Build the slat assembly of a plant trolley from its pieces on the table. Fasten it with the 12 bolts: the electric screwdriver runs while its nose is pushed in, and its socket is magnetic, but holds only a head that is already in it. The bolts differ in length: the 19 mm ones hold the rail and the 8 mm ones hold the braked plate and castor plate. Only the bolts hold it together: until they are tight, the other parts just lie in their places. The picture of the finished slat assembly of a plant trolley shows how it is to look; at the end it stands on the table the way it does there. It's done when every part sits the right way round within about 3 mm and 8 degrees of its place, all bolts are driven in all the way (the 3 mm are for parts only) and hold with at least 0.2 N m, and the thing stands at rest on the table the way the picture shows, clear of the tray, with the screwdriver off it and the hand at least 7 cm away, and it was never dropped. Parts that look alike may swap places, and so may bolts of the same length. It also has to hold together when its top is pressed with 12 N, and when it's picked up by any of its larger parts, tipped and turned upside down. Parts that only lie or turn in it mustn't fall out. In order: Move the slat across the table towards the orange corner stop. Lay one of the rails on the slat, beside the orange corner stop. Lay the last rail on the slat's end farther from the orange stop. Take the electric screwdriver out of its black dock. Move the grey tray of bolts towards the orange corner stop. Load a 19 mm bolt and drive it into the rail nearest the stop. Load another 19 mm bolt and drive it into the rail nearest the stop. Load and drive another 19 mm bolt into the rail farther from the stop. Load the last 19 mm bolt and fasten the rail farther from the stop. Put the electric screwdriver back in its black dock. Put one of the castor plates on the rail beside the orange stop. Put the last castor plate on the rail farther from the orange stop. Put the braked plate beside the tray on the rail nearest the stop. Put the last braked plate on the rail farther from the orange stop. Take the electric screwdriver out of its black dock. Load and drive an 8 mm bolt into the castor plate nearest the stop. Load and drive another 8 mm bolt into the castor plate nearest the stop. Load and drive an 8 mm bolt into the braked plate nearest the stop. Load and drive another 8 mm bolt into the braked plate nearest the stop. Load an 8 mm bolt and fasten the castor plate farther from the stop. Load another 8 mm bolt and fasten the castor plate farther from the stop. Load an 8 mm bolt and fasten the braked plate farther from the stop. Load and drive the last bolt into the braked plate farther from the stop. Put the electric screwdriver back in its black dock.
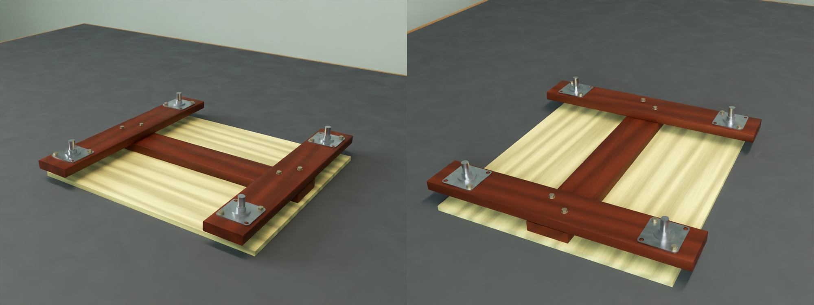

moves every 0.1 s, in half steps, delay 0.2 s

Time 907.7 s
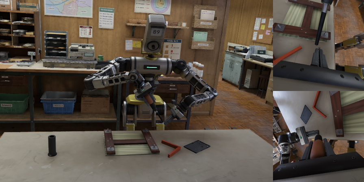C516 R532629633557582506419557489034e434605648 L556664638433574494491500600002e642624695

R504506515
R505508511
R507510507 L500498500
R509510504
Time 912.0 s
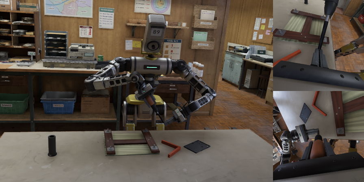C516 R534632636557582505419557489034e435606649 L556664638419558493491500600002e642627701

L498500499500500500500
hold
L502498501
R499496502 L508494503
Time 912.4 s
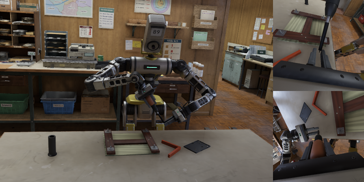C516 R534632636557582506419558489034e435607649 L555664637419558492491501600016e642627701

R497494498499500502500 L516490501502496501500
R493490488499500504500 L526488498504492501500
R493492468500500510500 L536492493511482498500
R495496443499500516500 L545498487518468495500
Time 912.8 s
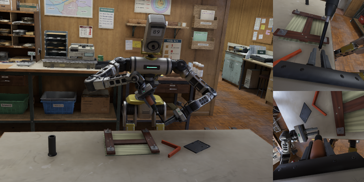C516 R534631636556582506418557489034e435606649 L558663638419557491489500599016e643626701

R498500421496500524500e544470464 L551506479525452495503
R503504407495500528500 L554512471531440494500
R502504397496500531500 L555516465536434493495
R500504393496500531500 L553518461539430493500
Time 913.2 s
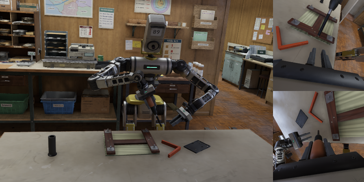C516 R533631622544590505411544488034e441602643 L567663634425562478462486591019e647621706

R500502393495500533500 L553520461539428493500
R501504396495500533500 L554520464536428493500
R503504403496500531500 L555522465536428493500
R504502413495502528500 L557524469539428493500
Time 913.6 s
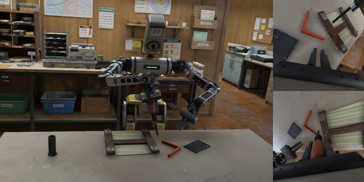C516 R533632600521598503403522487034e458595635 L579667626444574463422468554014e649618706

R501500431494502523500 L558524472539428493503
R498500453497500515500 L558520472537428492500
R496500473497500508500 L554520474537428492497
R498500489498500503500 L551520474537428492500
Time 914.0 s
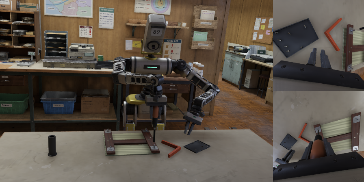C516 R534633583503600501401503487034e479587632 L591672619469587463406465498017e647620702

L550520476539430493500
L551518479539430493500
L547516481534434492500
L540514484529442493500
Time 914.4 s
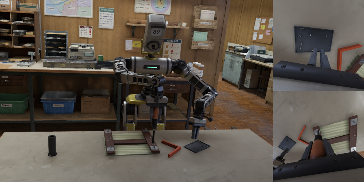C516 R533633581500600500401500487034e484586633 L602676614490597479421479443012e641623692

L531512487523454494503
L521508490517468497500
L511504495508484498495
L506500499503494499500
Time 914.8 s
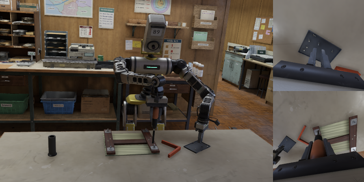C516 R533633581500600500401500487034e483586633 L610679610499600497449497414015e634623682

hold
hold
hold
hold
hold
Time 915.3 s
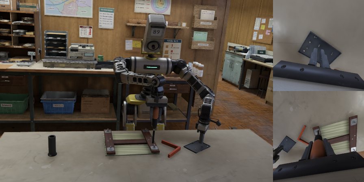C516 R533634581500600501401500487034e483586633 L611679610499600500453499412010e632623679

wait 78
L500502500
R500504500 L500512500
R502512501 L500522500
R500520500 L500526500
R500524500 L500526500
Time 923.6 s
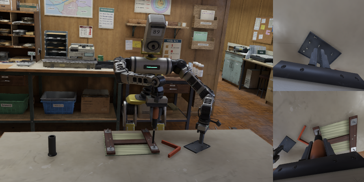C516 R533634581500600500401501487034e483586633 L611680610499600500453499412010e632623680

R500524500 L500522500
R500520500 L500514500
R500512500 L500508500
R500506500 L500504500
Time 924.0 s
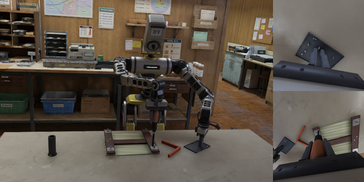C516 R534639581500600501401500487034e483589633 L611686610499600500453500412010e631625679

R501504498 L500506500
R501504498
hold
hold
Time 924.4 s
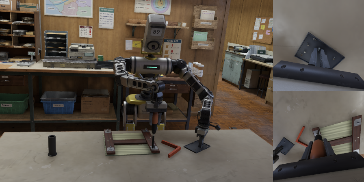C516 R533641581500600500401500487034e484590633 L611686610499600500453499412010e630625679

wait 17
L500506500500500500500
hold
hold
hold
hold
hold
hold
hold
hold
hold
hold
hold
hold
hold
hold
R500500500 L500506500500500500490
R500502500
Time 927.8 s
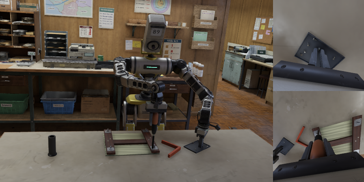C516 R534642581500600501401500487034e484590633 L611686610500600500453500412010e630625679

R500506500 L500502500
R500510500 L499496497
R500512500 L491486496497504501500
L478476493492512497500
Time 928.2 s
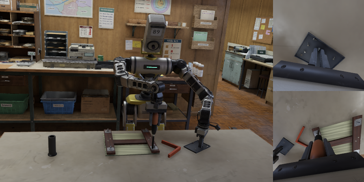C516 R533642581500600500401500487034e484590633 L611686610500600500453500412003e630625679

L460472492486524495500
L437474489479538495500
L417480487473550494500
R500510500 L402484484467556492500
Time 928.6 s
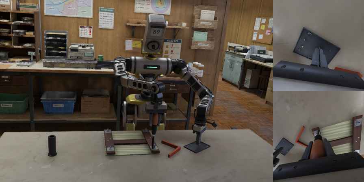C516 R533643581500600500401500487034e484591633 L605681608501600492442494419002e631625680

L398484479464560492500
Re498498499 L401486478465560491500
L401488481467560492500
L398488483466560494500
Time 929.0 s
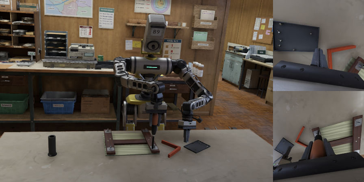C516 R533643581500600500401500487034e484591633 L584677605499595468414483453002e629626680

L395486484466560494500
R500510500 L395484484465560491500
L395482484465560491500
R502510501 L395484484464560492500
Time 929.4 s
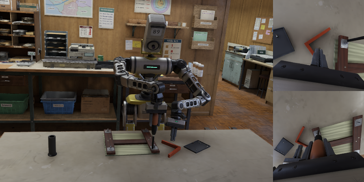C516 R533643581500600500401500487034e484590633 L562675601485584448402482499002e625628678

L403490487468556493500
R503510499 L415498490473548494500
L435506492479536495500
L460514495487522498500
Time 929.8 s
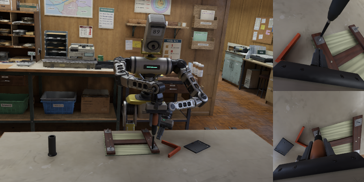C516 R534643581500600500401500487034e484590633 L540672599466572439410494544002e619629674

R502510501 L482520498494512498500
L494524501
L500520500
L501514498
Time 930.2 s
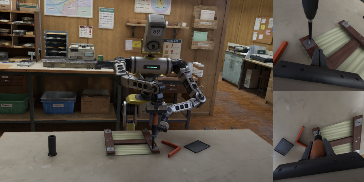C516 R534643581500600500401500487034e484590633 L533675598458567439418501557002e615630672

R500508500 L501508498
R499508502 L500506500
hold
R500510500
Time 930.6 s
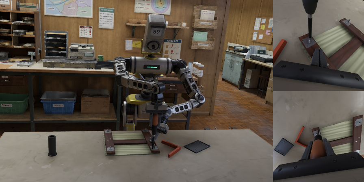C516 R534643581500600500401500487034e484590633 L533677598458567439418500557002e614631673

hold
hold
hold
hold
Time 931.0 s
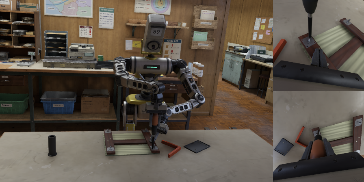C516 R534643581500600500401500487034e484590633 L533678598458567439418500557002e614631673

hold
R502510501
hold
hold
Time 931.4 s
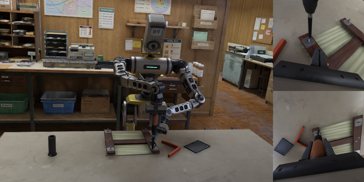C516 R534643581500600500401500487034e484590633 L533678598458567439418500557002e614631673

R500510500
hold
hold
R499510502
hold
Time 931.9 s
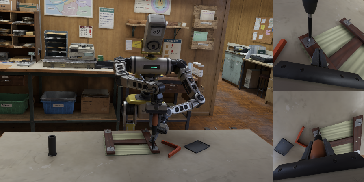C516 R534643581500600500401500487034e484590633 L533678598458567439418500557002e614631673

hold
hold
hold
hold
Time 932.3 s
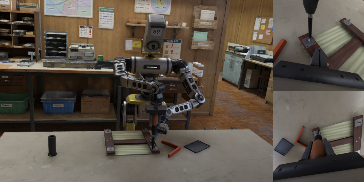C516 R533643581500600500401500487034e483591633 L533678598458567439418500557002e614631673

hold
R500512500
hold
hold
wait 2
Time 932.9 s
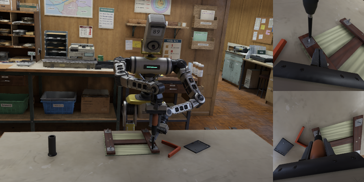C516 R533644581500600500401500487034e483591633 L533677598458567439418500557002e614631673

hold
R499512502
hold
hold
R500510500
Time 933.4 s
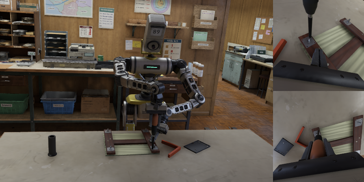C516 R533644581500600500401500487034e483591633 L533678598458567439418500557002e614631673

hold
hold
hold
hold
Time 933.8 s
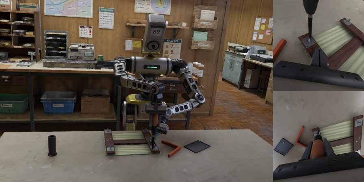C516 R533644581500600500401500487034e483591633 L533677598458567439418500557002e614631673

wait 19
R500508500
R500504500
R500496500
R502488501
R501476506 L500498500
R499458512501500496500 L499492502
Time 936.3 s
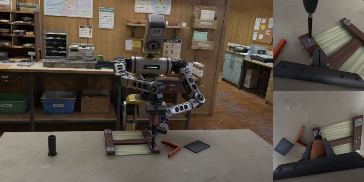C516 R533643581500600500401500487034e483590633 L533678598458567439418500557002e614631673

R499456530501500488500 L503480507500504500500
R497464551502500482500 L508472513500508500500
R497478575504500476500e407518505 L517466528501520498500
R496488594504500469500 L529462546502532497500e568448500
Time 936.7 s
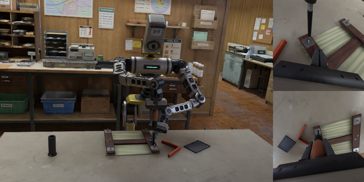C516 R534636584504600500401504487034e478589632 L533676598457567439418500558002e615631673

R498490603505500467500 L543468568503546495500
R501484602505500465500 L552476587503556495500
R502488603505500465500 L558484600506560495500
R501488605506498466500 L558484600505560493500
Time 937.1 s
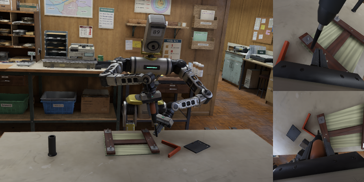C516 R533633602525597502404525488034e457594635 L539668608447569451433502574002e628621673

R500488597506498470500 L552486591503558495500
R499488584506498473500 L545490579503552495500
R500490560505500479500 L533492561504540498500
R500492539502500487500 L523492540504526498500
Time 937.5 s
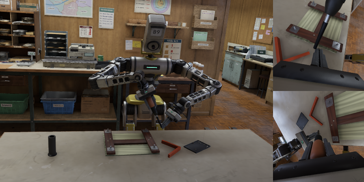C516 R533630624548588504413548488034e441602643 L551665628435573478469502595002e644606680

R499496519502500494500 L511494522501514498500
hold
hold
R500498500
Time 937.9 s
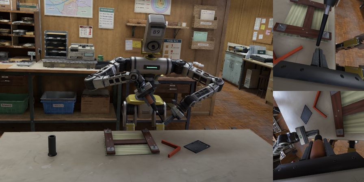C516 R533629633557582506419557489034e435604648 L556663637433574493490500599002e647603685

hold
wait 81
R501500506
R503504509
R505506511
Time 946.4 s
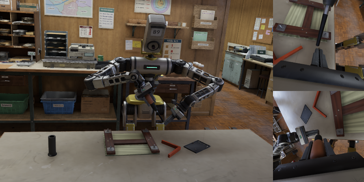C516 R533629633557582506419557489034e435604648 L556663637433574493490500600002e647603685

R506508509
R505508506
R505510503
R508510503 L500498500
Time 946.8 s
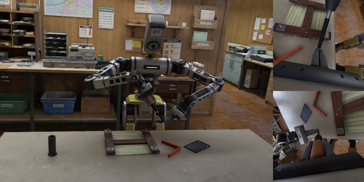C516 R534630635557582506419557489034e435605648 L556663637433574493490500600002e647603685

R509512501
R508512503
R508512503
R505510503
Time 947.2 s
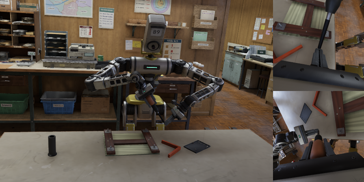C516 R535632635557582506419557489034e436606648 L557664638434575493490500600001e647603685

hold
L491492499498502513500
L489494498496502527500
R504506501501500498500 L489494498496500534500
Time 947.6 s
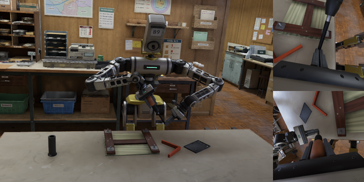C516 R535633636557582506419557489034e436607648 L557664638434575494490500600001e647603685

L489492498495498533500
L491492499497498522500
hold
R498496499 L492492497498500506500
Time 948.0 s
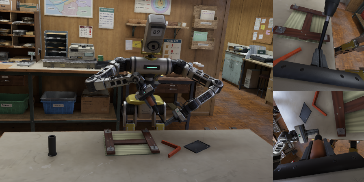C516 R535633636557582506419557489034e436607648 L557664638421561493491500600002e648608690

R491488499
R493490500
hold
R500498500
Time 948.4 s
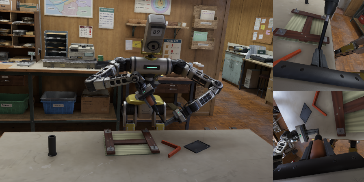C516 R534632635557582506419557489034e436606648 L556664637419557492490500600002e648610691

hold
hold
hold
R500498500
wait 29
L500500500500500500514
hold
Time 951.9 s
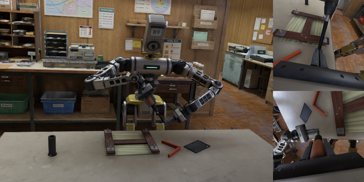C516 R534631635557582506419557489034e435606648 L556664637418557492490500600002e648610691

hold
hold
L502500501
R498498499 L509496501
R498498496 L518492498499502497500
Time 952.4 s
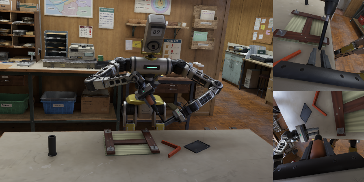C516 R534631635557582506419558489034e435606648 L556664637418557492490500600016e648610691

R497494493499500502500 L532492493497506493500
R499492484498500506500 L547498481494514484503
R500494468498500513500 L563510465489522473500
R503498449498500521500 L573520450486530464494e486476457
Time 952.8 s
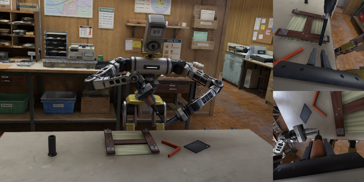C516 R534631634556582506418557489034e435606648 L561662636420560494494502600016e649608692

R507502430498500525500 L577528441486538457500
R511504416497500529500 L578530435485540451500
R513506410496500534500 L579532430483540450500
R514506408495500535500 L580534426482542449500
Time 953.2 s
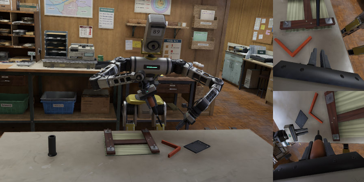C516 R535631622542591505410542488034e444602642 L576667625439580504519510598013e647604684

R516506409495500535500 L575538425482542449500
R516506412495500533500 L568540428483540450503
R515504421495500528500 L565534433484536455500
R510502436496500524500 L557524442487530462496
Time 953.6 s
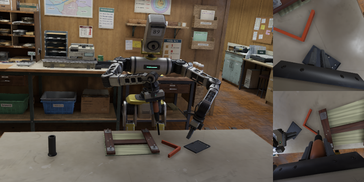C516 R538633602517599503402517487034e463594634 L593674610474596506551509585013e637601671

R505500457496500517500 L541514458489522473500
R502498475496500509500 L524508475494512484500
L512506489497506493500
R499498497 L502502497
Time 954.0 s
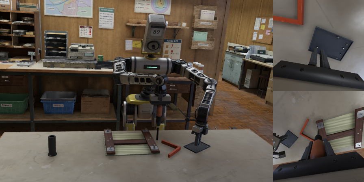C516 R540634591501600501401501487034e480588632 L603679599498600501568501573010e628600663

hold
hold
hold
hold
hold
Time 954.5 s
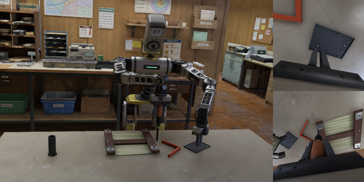C516 R540633590501600500401501487034e482587632 L604679598500600500569500572010e627600662

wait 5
Le500520507
Le499536512
Le498538513
Le495536511
Le492536512
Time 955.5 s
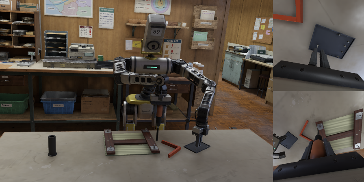C516 R540633590501600500401501487034e482587632 L604679598500600500569500572010e627604663

Le489538512
Le488536511
Le486536510
Re500492500 Le482534509
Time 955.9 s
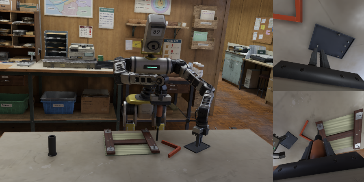C516 R540633590501600500401501487034e482587632 L604679598499600500569500572010e626612666

Le480534508
Le477532509
Le479528505
hold
